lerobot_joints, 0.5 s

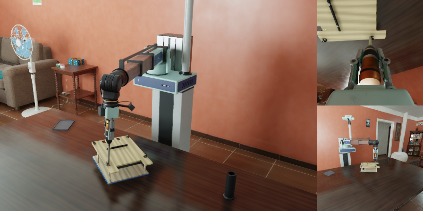R joints -22 92 206 206 -3 -89 52, 874 316 227, 6 -3 -100, 50 87 1, 34. Torso joints 690. Base. Camera 1729 1131 792, -78 -52 -35, -56 83 3
{"j1.pos": -21.8, "j2.pos": 92.2, "j3.pos": 205.9, "j4.pos": 205.9, "j5.pos": -2.9, "j6.pos": -89.4, "j7.pos": 51.5, "grip.pos": 36, "t1.pos": 690.0, "forward.pos": 0.0, "left.pos": 0.0, "turn_left.pos": 0.0}

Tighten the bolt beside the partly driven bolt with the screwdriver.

{"j1.pos": -20.6, "j2.pos": 92.4, "j3.pos": 214.6, "j4.pos": 214.6, "j5.pos": 0.2, "j6.pos": -92.3, "j7.pos": 50.4, "grip.pos": 0, "t1.pos": 690.1, "forward.pos": 0.0, "left.pos": 0.0, "turn_left.pos": 0.0}
